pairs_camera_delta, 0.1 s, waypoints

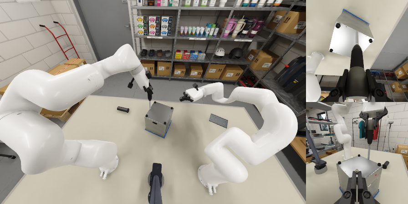R 226 -26 765, -91 32 -24, -40 -66 63, 2. L -22 -81 657, 42 61 67, -3 -73 68, 34. Camera 1568, 0 -68 -73

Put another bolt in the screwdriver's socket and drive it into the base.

R: position x=-2 y=+1 z=-1 rotation rx=+0.3 ry=-0.5 rz=+0.5 grip=-1 | L: position x=+0 y=+4 z=+4 rotation rx=+0.2 ry=+0.2 rz=+0.1 grip=-14
